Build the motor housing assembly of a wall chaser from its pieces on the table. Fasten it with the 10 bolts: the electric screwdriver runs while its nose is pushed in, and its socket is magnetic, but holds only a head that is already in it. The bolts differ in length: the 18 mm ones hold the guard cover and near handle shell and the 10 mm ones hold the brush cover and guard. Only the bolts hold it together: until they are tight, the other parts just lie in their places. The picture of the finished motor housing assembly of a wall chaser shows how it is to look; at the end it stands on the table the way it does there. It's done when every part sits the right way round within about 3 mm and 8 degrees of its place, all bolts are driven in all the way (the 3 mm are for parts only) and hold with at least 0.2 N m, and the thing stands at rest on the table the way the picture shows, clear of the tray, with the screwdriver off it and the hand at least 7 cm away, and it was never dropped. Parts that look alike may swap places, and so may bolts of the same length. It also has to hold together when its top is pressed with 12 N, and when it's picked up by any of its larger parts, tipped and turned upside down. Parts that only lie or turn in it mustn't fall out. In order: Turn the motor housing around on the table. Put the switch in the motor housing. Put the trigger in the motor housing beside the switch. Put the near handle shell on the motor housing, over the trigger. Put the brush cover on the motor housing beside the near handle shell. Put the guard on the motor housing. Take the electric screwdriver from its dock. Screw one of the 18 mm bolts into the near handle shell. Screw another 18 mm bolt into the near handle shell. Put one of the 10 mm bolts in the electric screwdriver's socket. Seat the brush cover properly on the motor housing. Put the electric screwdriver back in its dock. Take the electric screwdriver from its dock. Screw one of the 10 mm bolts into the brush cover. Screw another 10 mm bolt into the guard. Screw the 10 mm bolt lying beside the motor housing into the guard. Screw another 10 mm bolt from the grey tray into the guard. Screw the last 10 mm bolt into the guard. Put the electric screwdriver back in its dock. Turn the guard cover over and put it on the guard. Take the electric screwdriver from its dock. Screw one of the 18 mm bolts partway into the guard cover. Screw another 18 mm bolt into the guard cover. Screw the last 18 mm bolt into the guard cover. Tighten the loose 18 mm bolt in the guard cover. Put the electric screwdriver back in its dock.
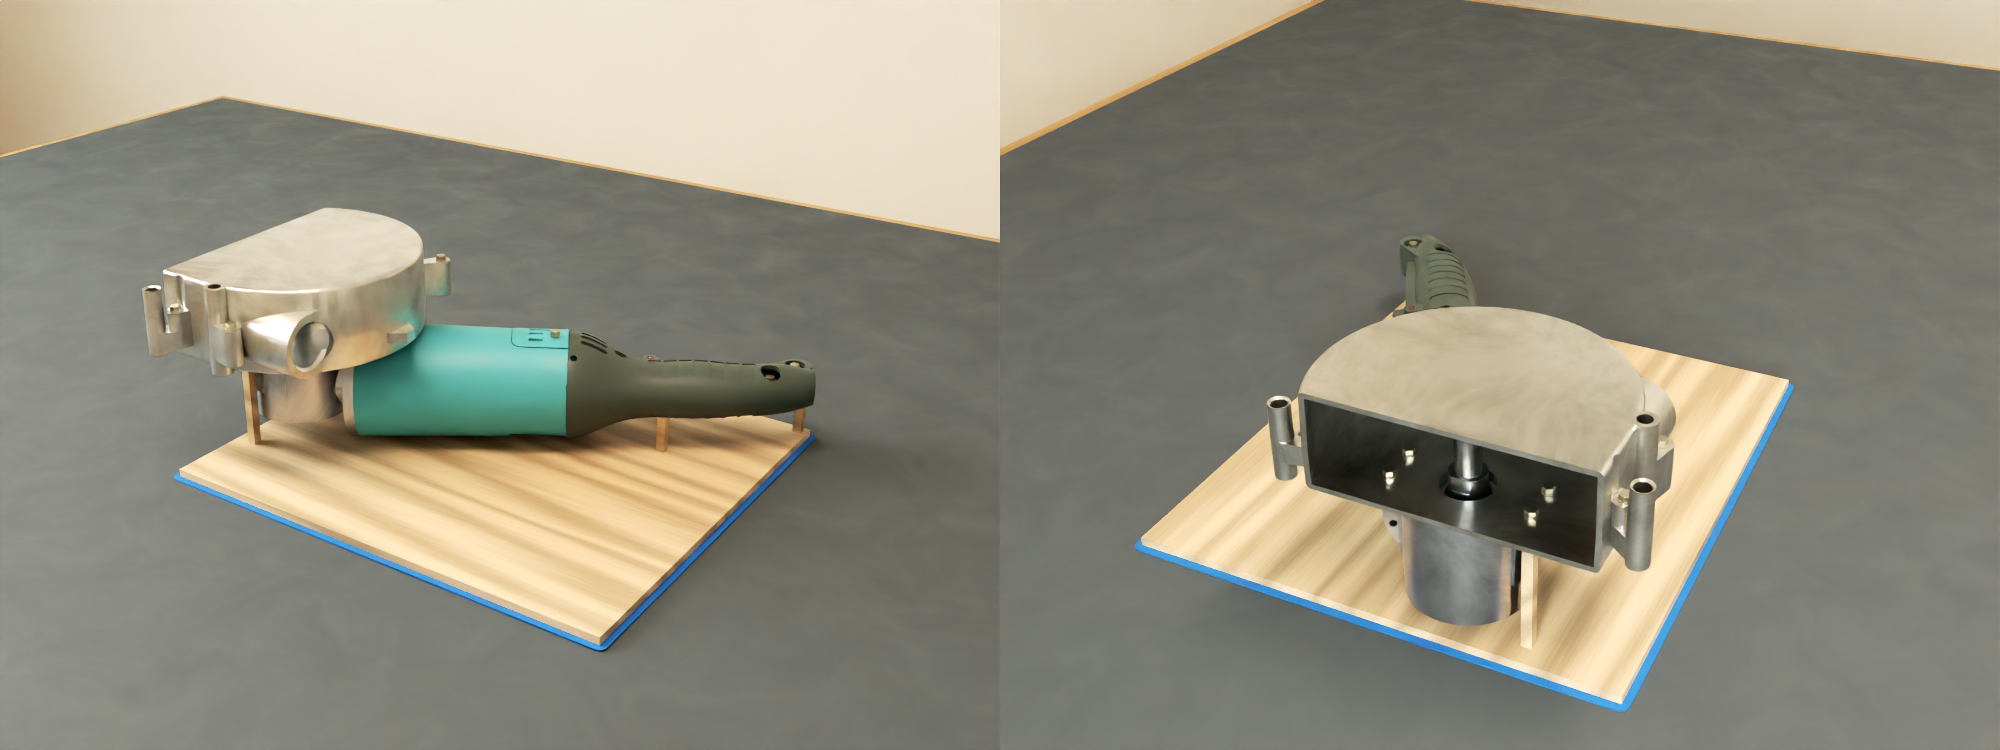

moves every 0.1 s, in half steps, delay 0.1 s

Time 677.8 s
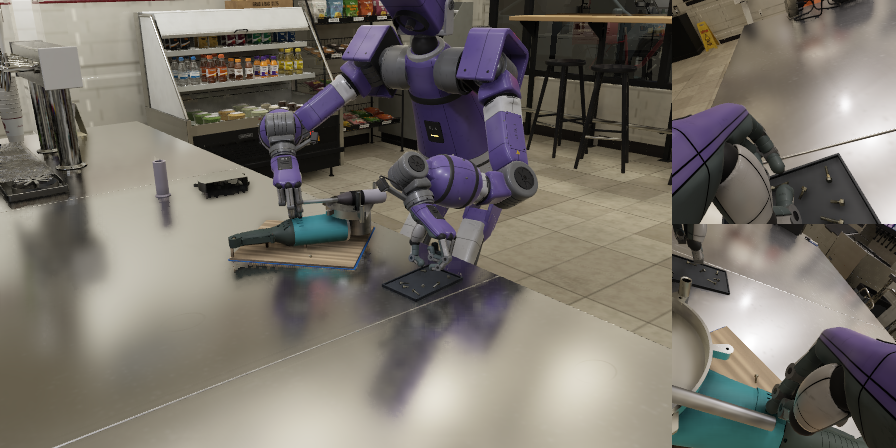C520 R473622601506600496509495401000t514550620i523547624m505552623r490543556e463594698 L544635545481595475429504570005t517468606i518438608m506457574r490460566e601609606

Rt502502499i499497499m501497499r500499502
R497516503t502504499r500499502
Rt502505498i498496498m500496498r500499502
Rt502507497i498495498m500495498
Rt502508497
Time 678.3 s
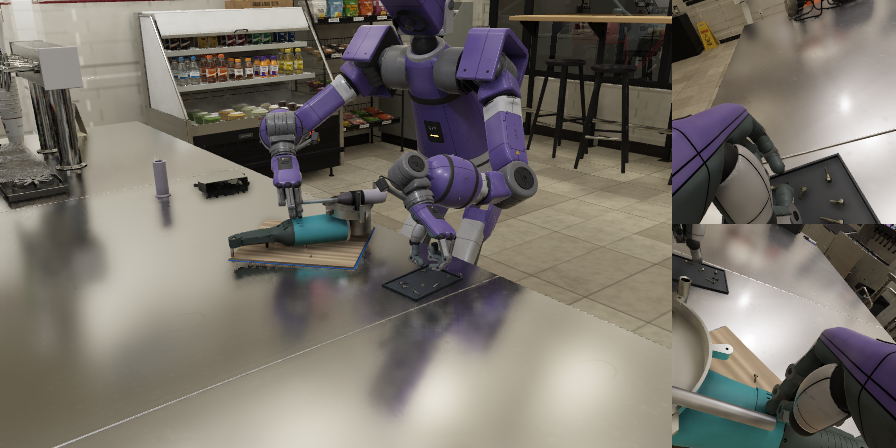C520 R473622601506600496508495400000t514549621i523547624m506552624r490542558e463594698 L544635545481595475429504570005t517468606i518438608m506457574r490460566e601609606

Rt503509496i498494497m500494497
Rt503510496m499493497
Rt503511495i497493497
Rt503511495r500500499
Rt503512494i497492496m500492496e533538490
Rt504513494i498491496m500491496r500501499
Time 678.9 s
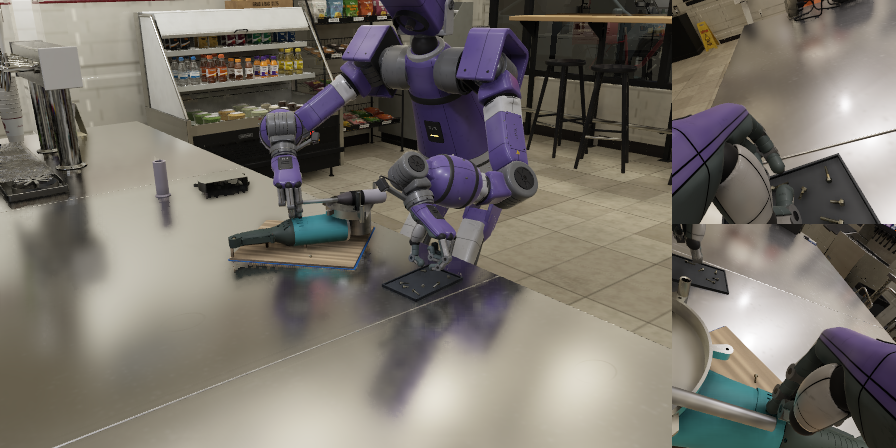C520 R474622601506600496508495400000t514550621i523547624m505552624r490542558e463594698 L544635545481595475429504570005t517468606i518438608m506457574r490460566e601609606

Rt504514493
Rt503511495i497493497m500493497
Rt502506498i497496499m500496498
Rt501500500i498499499m501498499r500499501
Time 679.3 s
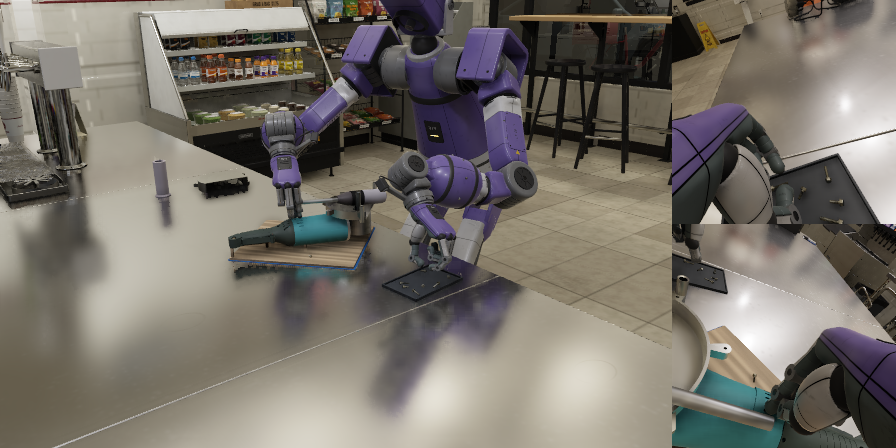C520 R473622601506600495508495400000t514550621i523547624m505552624r490543557e467598697 L544635545481595475429504570005t517468606i518438608m506457574r490460566e601609606

Rt502498501i500500499m501499500r500499502
Rt502499500i500499499r500499503
Rt502501500i499498499m500498499
Rt502502499m500497499
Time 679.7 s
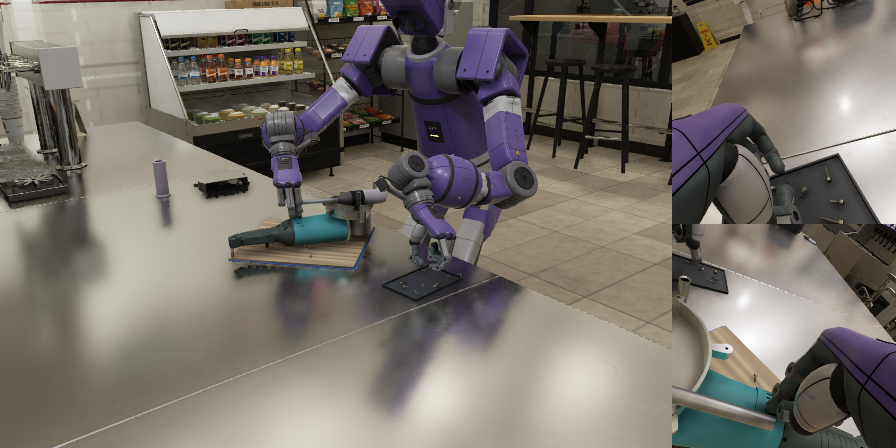C520 R473622601505600495508495400000t515549621i523548624m506552624r490542559e467598697 L544635545481595475429504570005t517468606i518438608m506457574r490460566e601609606

Rt502503499i499497499
Rt501501500i499498499m500498499
Rt501499501i499499500m500499500
Rt501498501r500500501
hold
Rt502500500
Rt502501500i499498499m500498499
hold
Rt502502500i499497499m500497499
Rt502498501i500499500m501499500
hold
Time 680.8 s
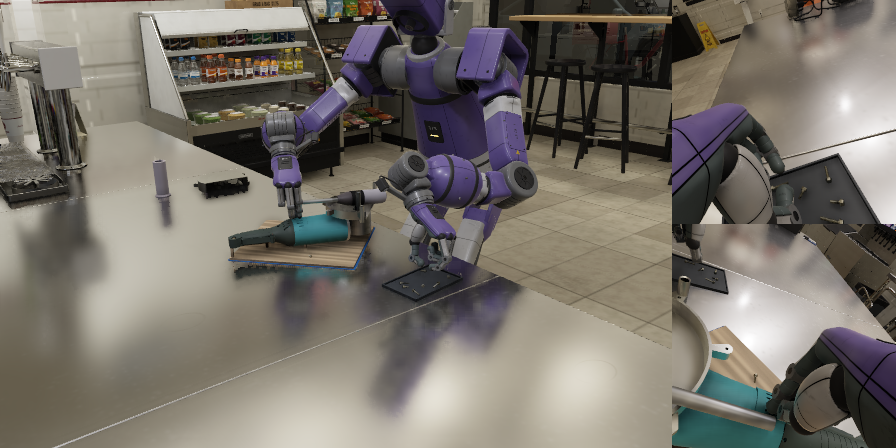C520 R473622601505600495508495400000t514549621i523547624m505552624r490541561e467598697 L544635545481595475429504570005t517468606i518438608m506457574r490460566e601609606

R499518503t502499500
Rt501501499i499499499m500498499
Rt502502499i499498499m500497499
Rt502503499
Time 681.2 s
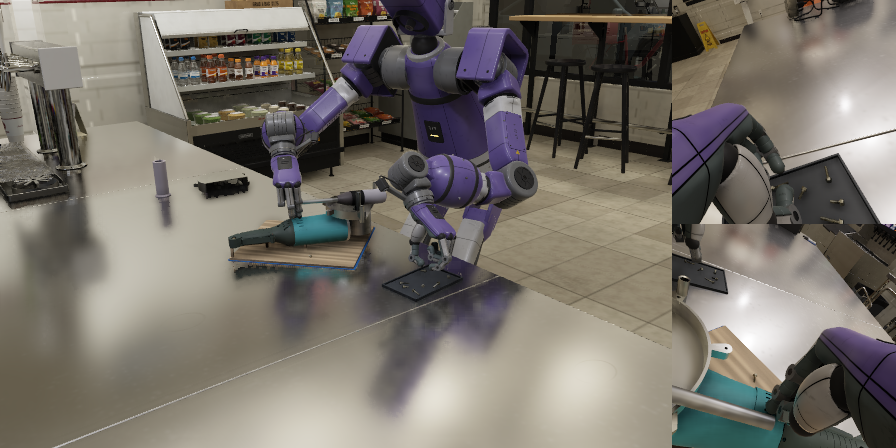C520 R473622601505600495508495400000t514549621i524547624m506552624r490541561e467598697 L544635545481595475429504570005t517468606i518438608m506457574r490460566e601609606

Rt502504499i499497499m500496499r500500499
Rt502505498m500496498
Rt502506498i498496498m500495498r500500499
Rt502507497r500500499
Rt502508497i498495498
Rt502509496m499494497r500500499
hold
Ri498494497
Rt503510496m500493497r500501499
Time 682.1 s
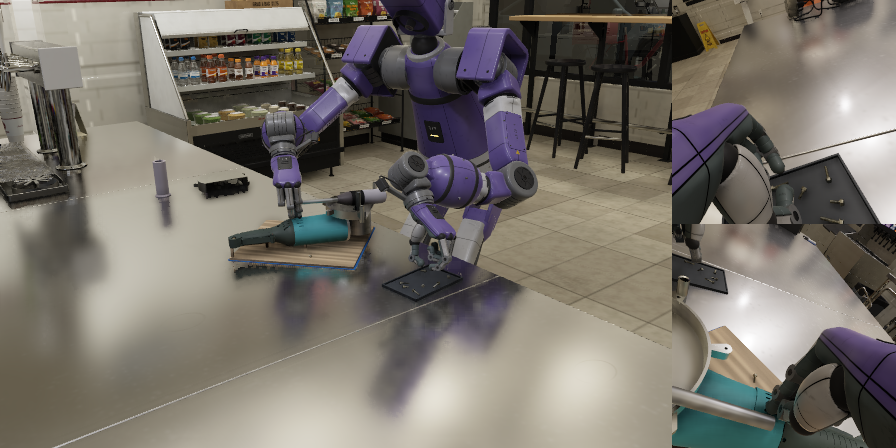C520 R473622601505600495508495400000t514550621i523547624m505552624r490541559e467598697 L544635545481595475429504570005t517468606i518438608m506457574r490460566e601609606

Rt503511495i497494497
Rt502508497i498495498m501494498
Ri498495498
Rt502503499i499496499m501497499
Rt501501500i499498499m500498499r500499501
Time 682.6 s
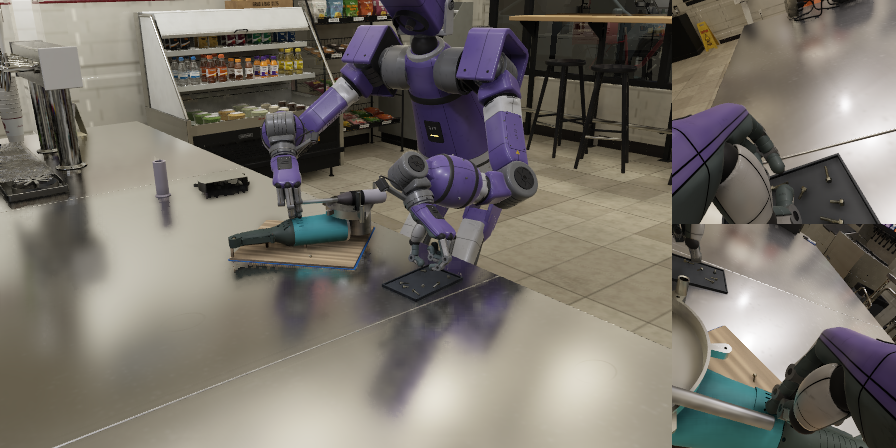C520 R473622601505600495508495400000t515550621i524547624m506552624r490542559e467598697 L544635545481595475429504570005t517468606i518438608m506457574r490460566e601609606

Rt501499500i499500499r500499502
Rt501501500i499499499
Rt502503499i499498499m500497500
Rt502505499
Rt502506498i498497498m500496499
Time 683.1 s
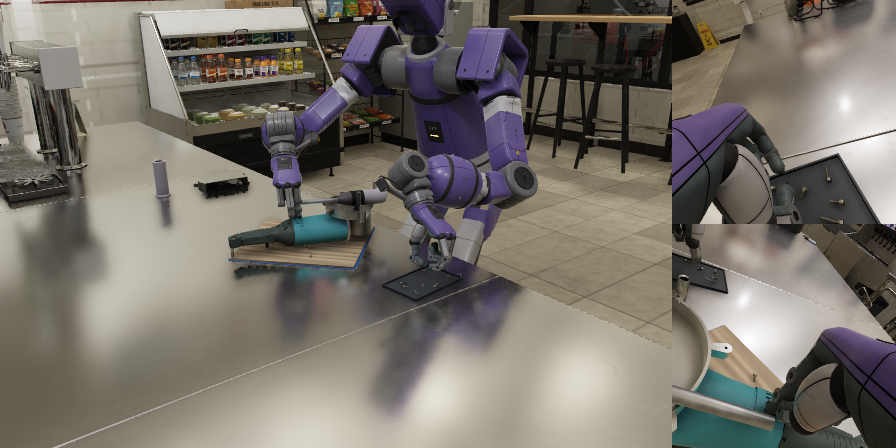C520 R473622601505600495508495400000t514548622i524547625m506551623r490541560e467598697 L544635545481595475429504570005t517468606i518438608m506457574r490460566e601609606

Rt502507497
Rt502508497i498496498m500495498
R499516503504500499500t502509496m500494498r500500499
Rt503510496i498495497
Rt503511495i498494497
Rt503512495m500493497r500500499
Rt503513494i498493496
Rt503514494m499492497r500501499
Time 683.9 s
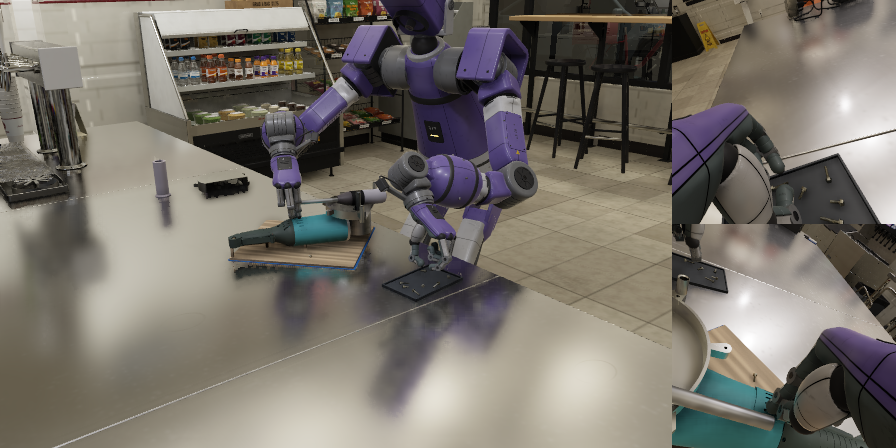C520 R473622601505600496508495400000t514549622i523547624m506551623r490542559e467598697 L544635545481595475429504570005t517468606i518438608m506457574r490460566e601609606

R501516504t503515493i497492496r500501499
Rt503516492i497492496m499492496
Rt504517492i497491496m500492496r500500499
Rt504517491i497491495m500491495
Rt504518491i497491495r500500499
Rt505519490i497490495m501490495
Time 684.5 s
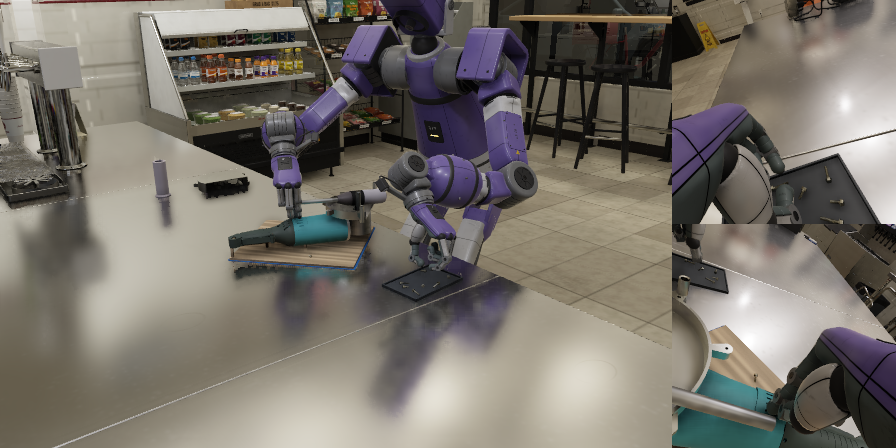C520 R473622601506600496508495400000t513549621i522547624m503550623r490542558e467598697 L544635545481595475429504570005t517468606i518438608m506457574r490460566e601609606

Rt506520490i498489494r500501499
hold
Rt506519490
Rr500500499
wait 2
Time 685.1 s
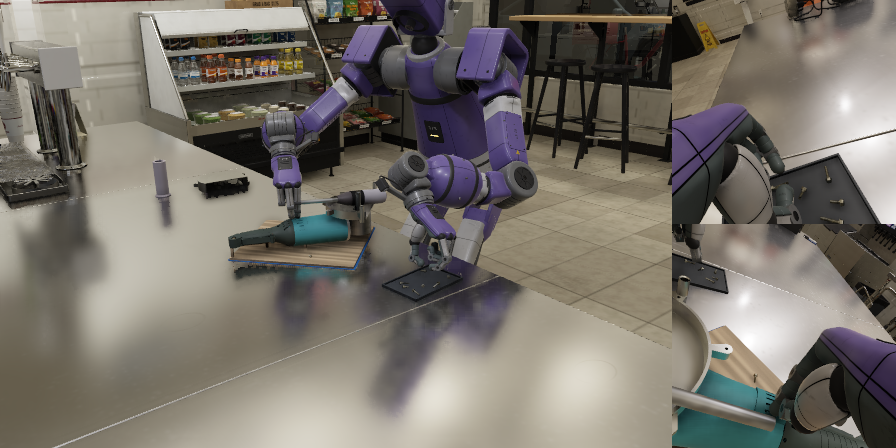C520 R473622601505600496508495400000t513550621i520547624m505551624r490543556e467598697 L544635545481595475429504570005t517468606i518438608m506457574r490460566e601609606

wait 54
Rt505518491i500490495m500489495
Rt505516492i501491496m500490495
Rt505515492i500491496r500500501
Rt504516492
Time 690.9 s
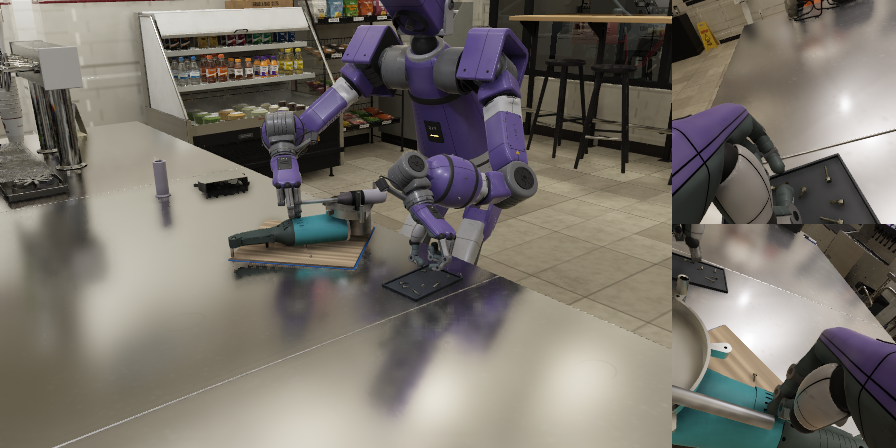C520 R473622601505600496508495400000t515551621i523546624m506551624r490543556e467598697 L544635545481595475429504570005t517468606i518438608m506457574r490460566e601609606

Rt503517491m499490495
Rt504518491i497491496m499489495
Rt504519490i497490495m500489494
Rr500500499
hold
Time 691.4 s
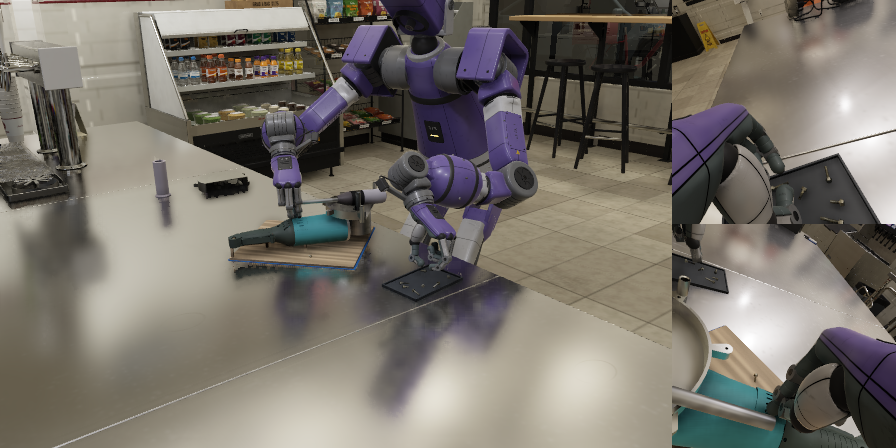C520 R473622601506600496508495400000t514551621i522546624m505550624r490543557e467598697 L544635545481595475429504570005t517468606i518438608m506457574r490460566e601609606

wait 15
R501512502
R501510502
R501508502
hold
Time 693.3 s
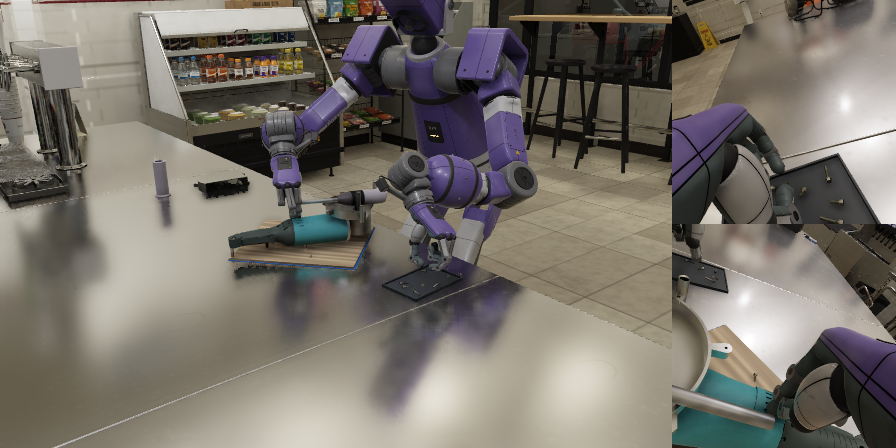C520 R473622601505600496508496400000t515551621i522546624m507551624r490543556e467598697 L544635545481595475429504570005t517468606i518438608m506457574r490460566e601609606

hold
R501506502
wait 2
R499506503
R499506504
R499508504
R498506505i497489495
R498506507t503514493i497490496m498492496
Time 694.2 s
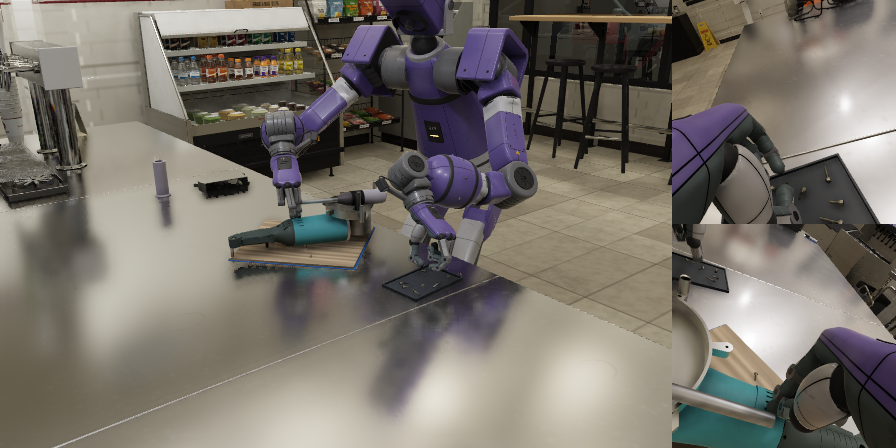C520 R473622601506600496508496400000t515551621i523547624m507551624r490543556e467598697 L544635545481595475429504570005t517468606i518438608m506457574r490460566e601609606

R498508507t502508496i498493497m498494497r500500501
Rt502503499i500495498m499496499r500499502
R496506506t502498501i501497499m500499500r500499503
R498506507r500499504
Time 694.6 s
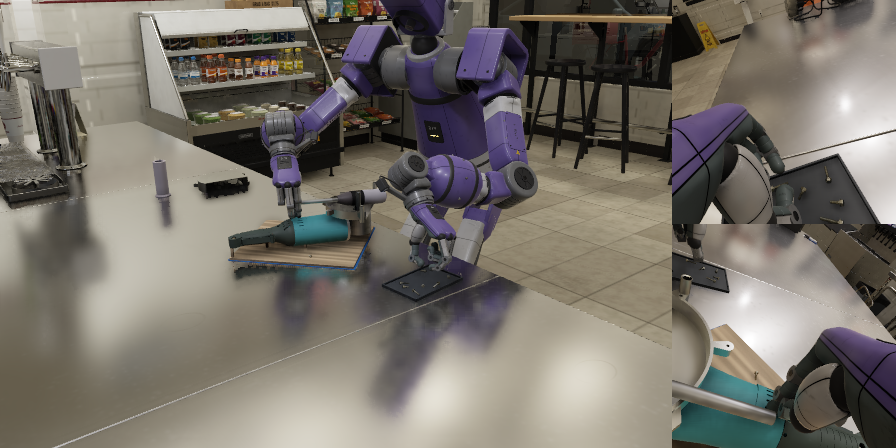C520 R473622602506600496508496400000t515550621i524547625m506551624r490542557e467598698 L544635545481595475429504570005t517468606i518438608m506457574r490460566e601609606

hold
Rr500499503
hold
Ri498499499
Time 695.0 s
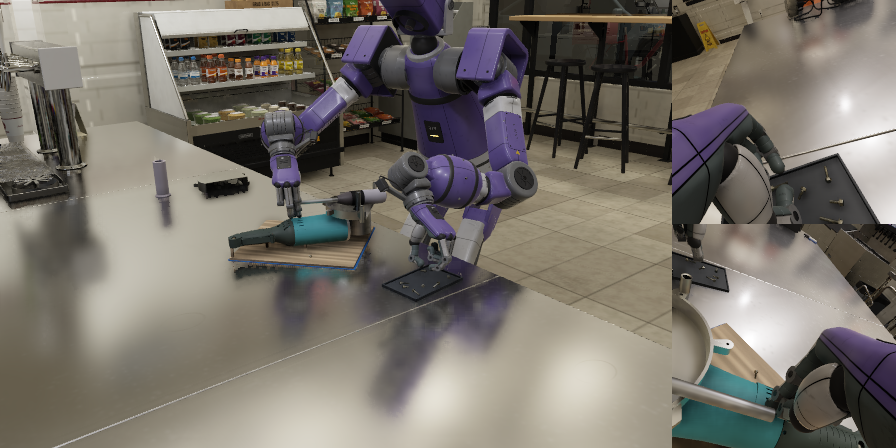C520 R473622602506600496508496400000t515550621i524548625m506551624r490541561e467598698 L544635545481595475429504570005t517468606i518438608m506457574r490460566e601609606

R499508504t501499500m500498499
Rt501500500i498498499
Rt502503499i499497498m500496498
Rt502504499r500500499
Rt502505498i499496498m500496498
R499506503e513514495
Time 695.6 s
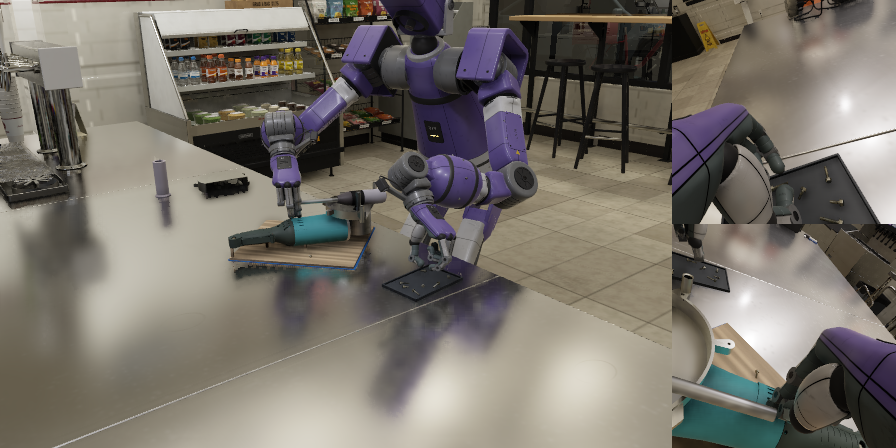C520 R473622602506600496508496400000t514550622i524548625m505551624r490541562e467598698 L544635545481595475429504570005t517468606i518438608m506457574r490460566e601609606

Rt502505498i498496498
Rt502506498m500495498r500501499
Rt502507497i498495498m500495497
Rt502508496i498495497m500494497
Rt502509496r500500499
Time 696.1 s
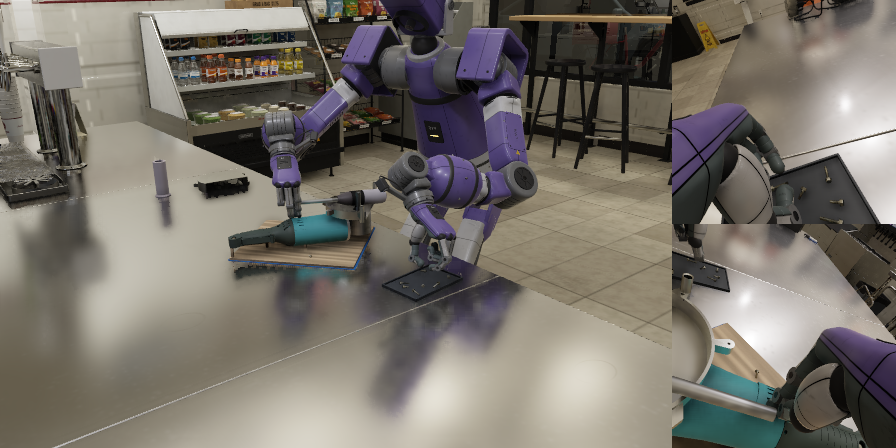C520 R473622602506600496508496400000t514550621i524547625m505550624r490542560e468600698 L544635545481595475429504570005t517468606i518438608m506457574r490460566e601609606

Rt503510496i498494497
Rt503513494i497493496m500492496r500500499
Rt503511495i497494497m500493496r500500499
Rt503512495i497493497
Rt504517492i497491495m501491495r500500499
Rt504518491i497490495m501490495r500501499
Rr500501498
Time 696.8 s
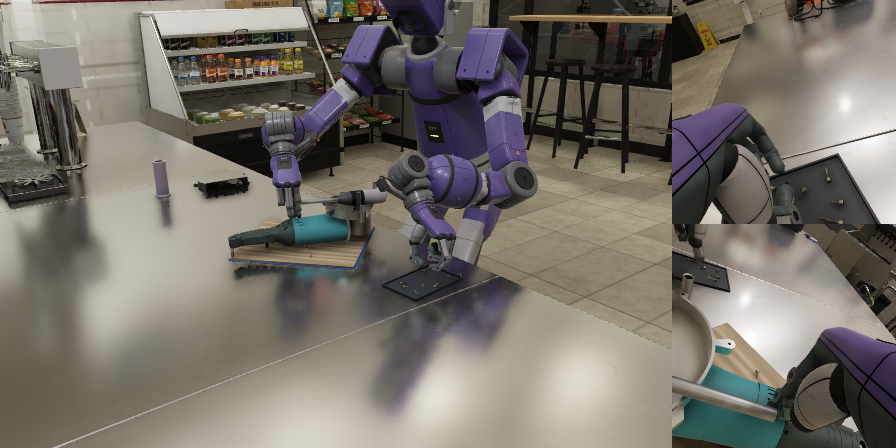C520 R473622603506600496508496400000t514550622i522547625m505550624r490542558e468600698 L544635545481595475429504570005t517468606i518438608m506457574r490460566e601609606

Rt503514493i498491495m498491495
Rt503516492i498490495
Rt504520489i498489494m498488493
hold
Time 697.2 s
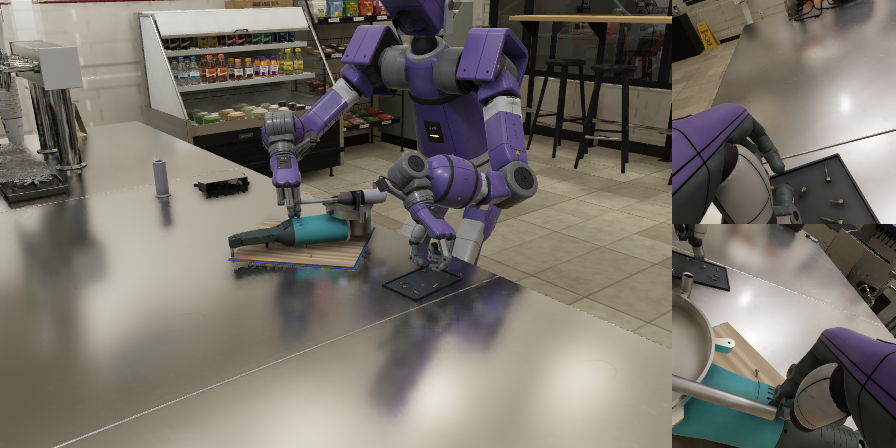C520 R473622603506600497508496400000t514550621i522547624m505551624r490543557e468600698 L544635545481595475429504570005t517468606i518438608m506457574r490460566e601609606

Ri497490495
Ri496492496
Rr500500499
hold
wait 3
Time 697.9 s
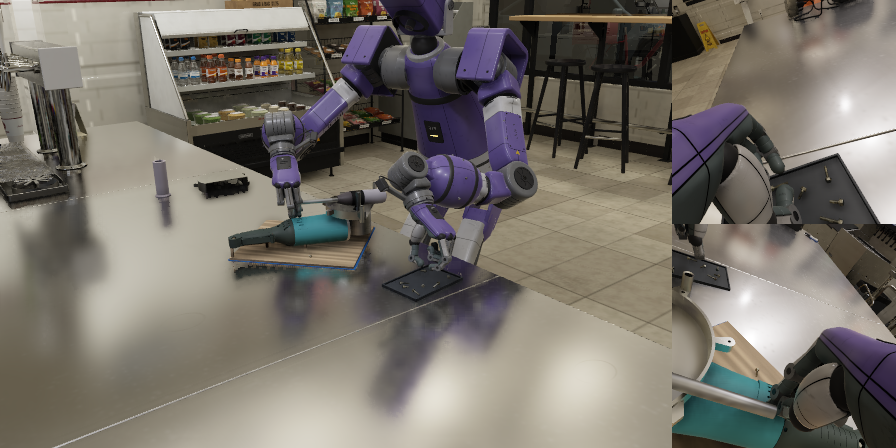C520 R473622603506600497508496400000t516551621i525545623m507550624r490543556e468600698 L544635545481595475429504570005t517468606i518438608m506457574r490460566e601609606

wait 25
R500502500
R500500500
R498498501
R500494500
R503494497
R506496487
R510498479
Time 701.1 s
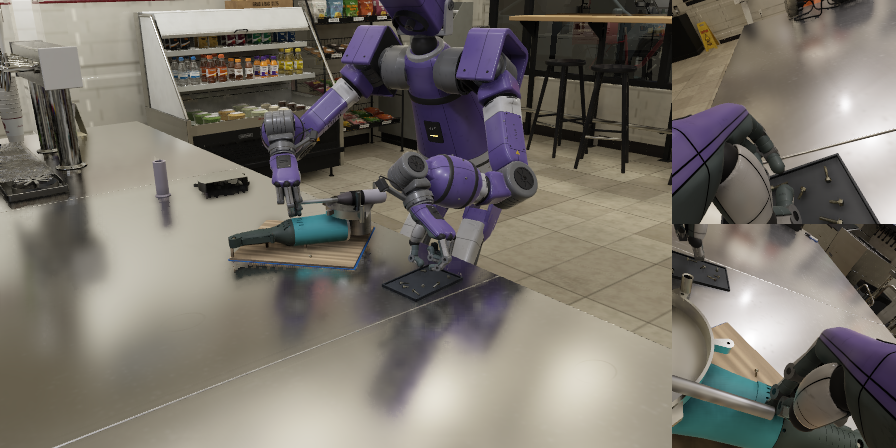C520 R473621603506600497508497400000t516551621i525546623m507550624r490543556e468599697 L544635545481595475429504570005t517468606i518438608m506457574r490460566e601609606

R513500478
R513502484
R508502493
R503504497
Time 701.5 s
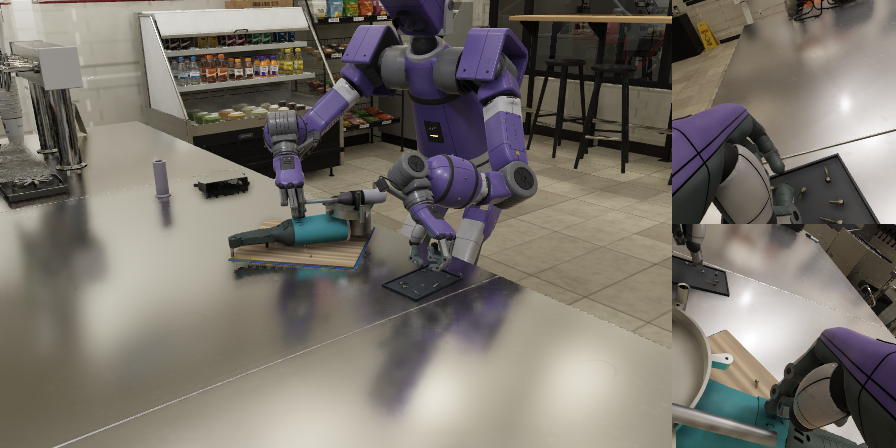C520 R475621599506600497508497400000t516551621i525546623m507550624r490543556e470599693 L544635545481595475429504570005t517468606i518438608m506457574r490460566e601609606

R502506499
R502506499
hold
hold
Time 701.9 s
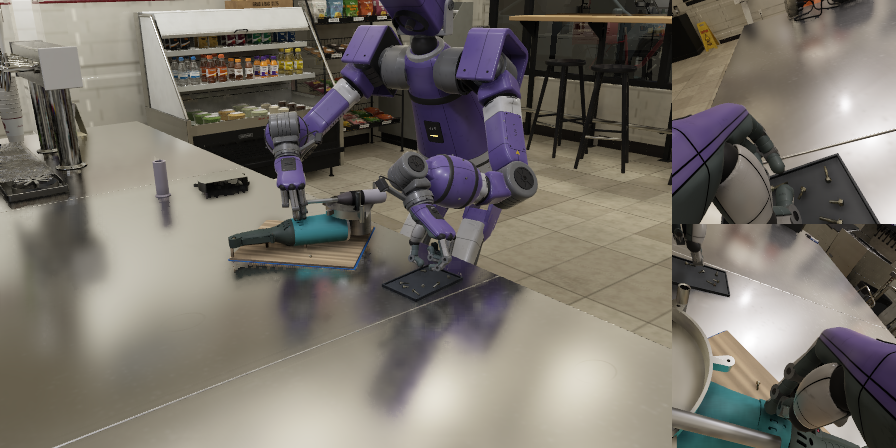C520 R476622598506600497508496400000t516551621i525546623m507550624r490543556e470599693 L544635545481595475429504570005t517468606i518438608m506457574r490460566e601609606

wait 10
R499506503
hold
hold
hold
R501504502
hold
hold
hold
R499506503
R499504504
R498504505
R498504505
R498504507
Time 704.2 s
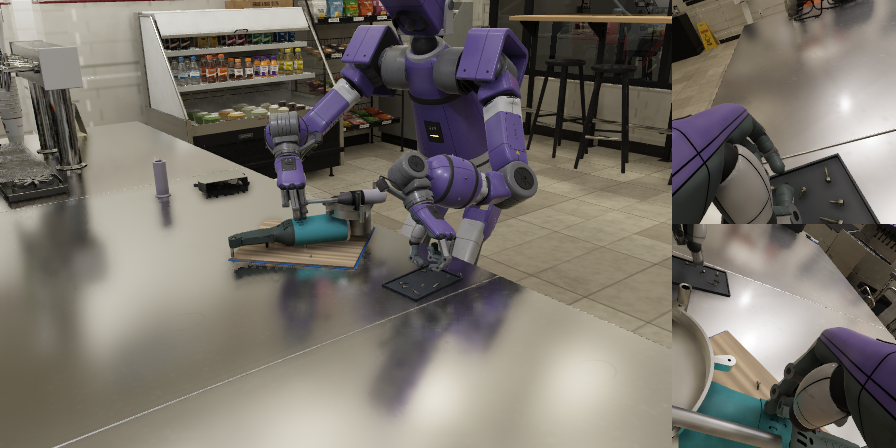C520 R476622598506600497508496400000t516551621i525546624m507550624r490543556e470600694 L544635545481595475429504570005t517468606i518438608m506457574r490460566e601609606

R498504507
hold
R498504505t502514493i495491497m499491495
R496504508t501509496i496494498m499493497r500500501
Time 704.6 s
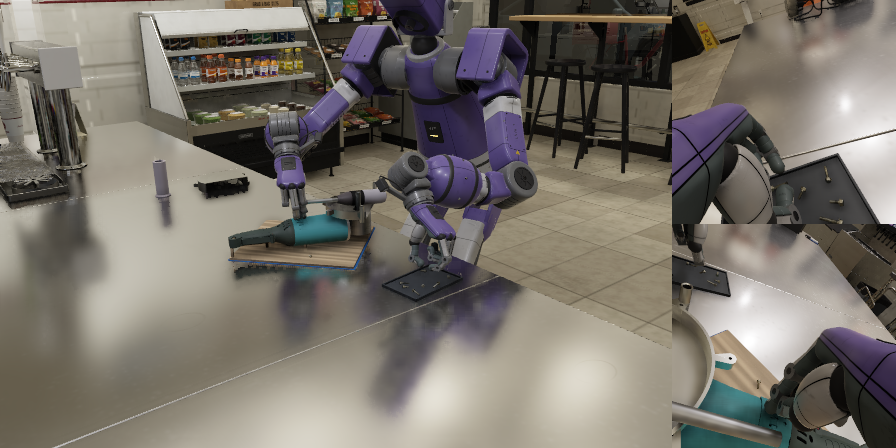C520 R476622599506600496508496400000t516551621i525546624m507551624r490543556e470600694 L544635545481595475429504570005t517468606i518438608m506457574r490460566e601609606

Rt500503498i497495498m499496498r500500502
R498506505t500499500i499498499m499498499r500499503
Rt501501500m500497499r500499503
Rt501502500i498498499r500499503
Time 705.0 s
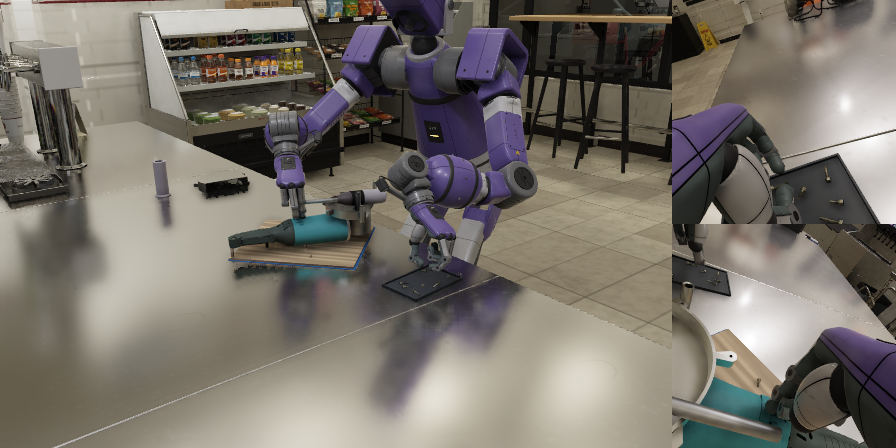C520 R475622600506600496508496400000t515550621i524547625m506551624r490542558e470600695 L544635545481595475429504570005t517468606i518438608m506457574r490460566e601609606

Rt501504499m500496499
Rt501504498i498496498m500495498
R499506503t501505498i498495498
Rt502506497m500494498r500500499
Rt502508496i498494497m499494497
Rt502509496m499493497e512510498
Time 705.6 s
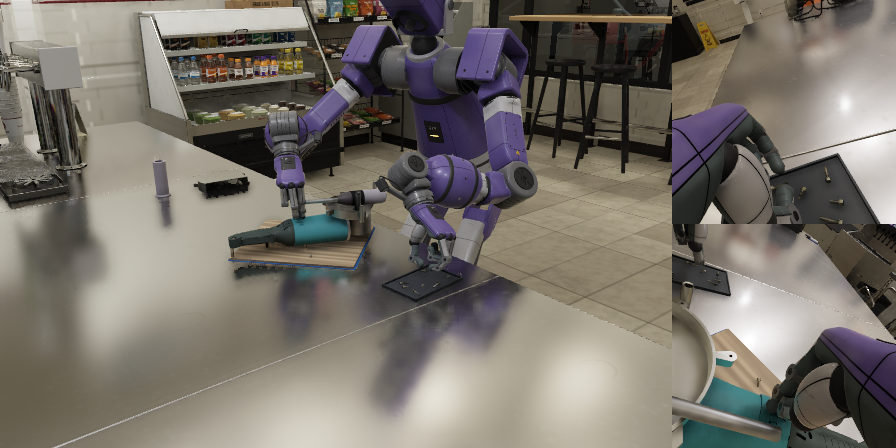C520 R475622600505600496508496400000t515551621i524548625m506551624r490541560e469600695 L544635545481595475429504570005t517468606i518438608m506457574r490460566e601609606

Rt502510496i498494497
Rt502510495i497493497m500492496r500501499
Rt502511494
Rt502512494i497492497
Rt503513494i497489496m500491496r500500499
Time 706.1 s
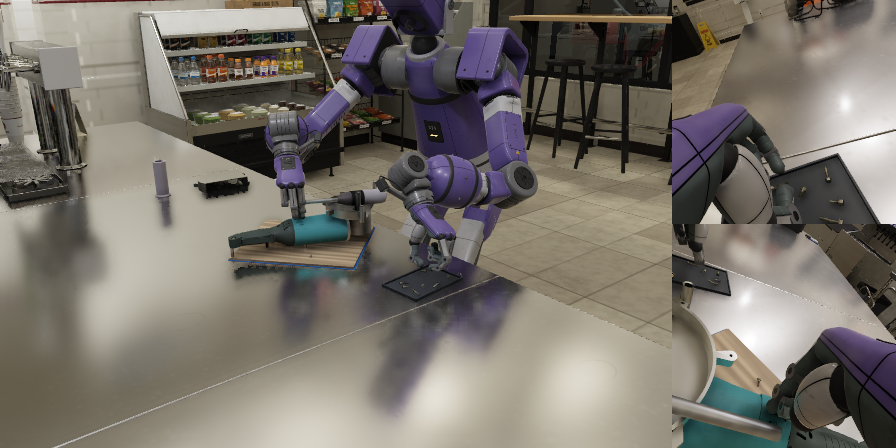C520 R475622600506600496508496400000t515551621i523548624m506551624r490542559e471601694 L544635545481595475429504570005t517468606i518438608m506457574r490460566e601609606

Rt503514493i496488495m500491495
Rt503515492m499490495r500500499
Rt502517491
Rt503514493i497490495m500491496
